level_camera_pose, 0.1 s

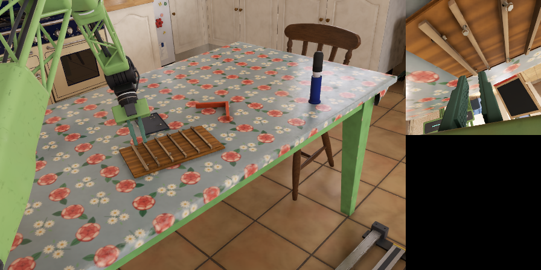R -238 580 968, 24 78 -57, 96 -11 26, 18. Base. Camera 633, -4 50 87, 100 7 0
R440645492524578443596489526018 B500500500

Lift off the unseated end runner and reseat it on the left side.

R439645490528574438593495537018
